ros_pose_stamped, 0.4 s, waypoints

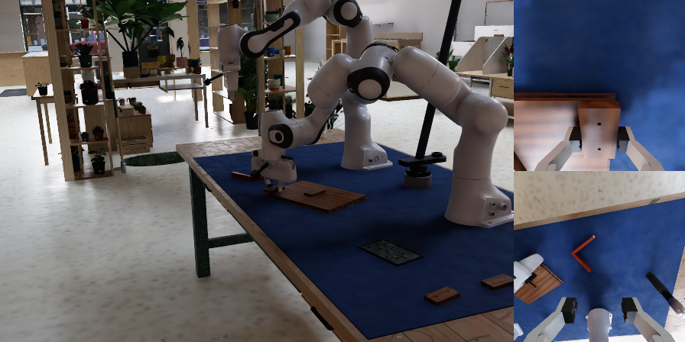R 591 -454 330, 0 0 -100, -17 -99 0, 50. L 533 -123 31, 0 1 -100, 43 -90 -1, 36. Camera 1180 1678 610, -30 -92 -26, -95 32 -3
right_pose: {position: {x: 0.5910, y: -0.4543, z: 0.3299}, orientation: {x: -0.996, y: 0.084, z: 0.000, w: 0.002}}
right_gripper: {position: 0.0501}
left_pose: {position: {x: 0.5335, y: -0.1226, z: 0.0307}, orientation: {x: -0.976, y: -0.218, z: -0.003, w: 0.004}}
left_gripper: {position: 0.0359}

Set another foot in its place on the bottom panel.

right_pose: {position: {x: 0.5910, y: -0.4542, z: 0.3299}, orientation: {x: -0.996, y: 0.084, z: 0.000, w: 0.002}}
left_pose: {position: {x: 0.5331, y: -0.1228, z: 0.0289}, orientation: {x: -0.976, y: -0.218, z: -0.003, w: 0.004}}
left_gripper: {position: 0.0509}
